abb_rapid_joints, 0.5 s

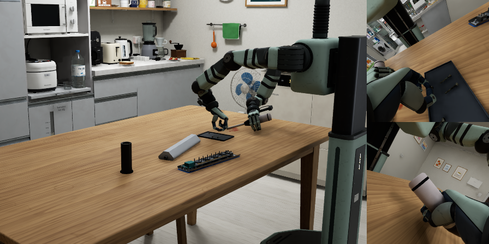R joints 84 2 7 69 -69 -43 -67, 337 -4 783, -51 30 -80, -26 84 48, 0, tips 12 41 100, 18 42 103, 4 30 97, -10 37 99. L joints 90 -7 -18 47 -70 -68 -88, 449 169 780, -7 27 -96, 91 41 5, 0, tips 15 -34 90, 16 -45 91, 5 -38 54, -9 -35 48. Torso joints 723. Base. Camera -847 1905 1326, 64 -73 -23, -75 -66 1
T_ROB_R: MoveAbsJ [84.3,2.0,6.6,69.0,-68.7,-43.4,-66.6], vmax, fine, tool0;
T_ROB_R: g_MoveTo 0.0;
T_ROB_R: Set_thumb [12.4,41.5,99.5];
T_ROB_R: Set_index [17.8,42.4,102.6];
T_ROB_R: Set_middle [4.2,29.9,97.4];
T_ROB_R: Set_ring [-10.0,36.5,98.9];
T_ROB_L: MoveAbsJ [89.7,-6.7,-18.1,46.5,-69.8,-68.4,-88.0], vmax, fine, tool0;
T_ROB_L: g_MoveTo 0.0;
T_ROB_L: Set_thumb [15.0,-33.9,89.7];
T_ROB_L: Set_index [15.8,-45.2,90.7];
T_ROB_L: Set_middle [5.3,-37.6,53.5];
T_ROB_L: Set_ring [-8.6,-35.4,47.8];
Set_torso [723.1];
Set_base [0.0,0.0,0.0];

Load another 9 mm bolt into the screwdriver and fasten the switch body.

T_ROB_R: MoveAbsJ [85.7,1.8,6.2,70.6,-68.8,-42.9,-66.6], vmax, fine, tool0;
T_ROB_R: Set_thumb [22.0,63.8,86.5];
T_ROB_R: Set_index [15.9,20.1,87.0];
T_ROB_R: Set_middle [4.2,28.0,96.2];
T_ROB_R: Set_ring [-9.1,35.0,98.4];
T_ROB_L: MoveAbsJ [96.8,-6.1,-13.6,52.4,-68.5,-71.5,-86.0], vmax, fine, tool0;
T_ROB_L: Set_thumb [15.0,-36.3,88.3];
T_ROB_L: Set_index [15.9,-42.3,89.1];
T_ROB_L: Set_middle [5.3,-37.1,53.7];
T_ROB_L: Set_ring [-8.6,-35.5,47.7];
Set_torso [717.4];
Set_base [-0.1,0.1,0.0];
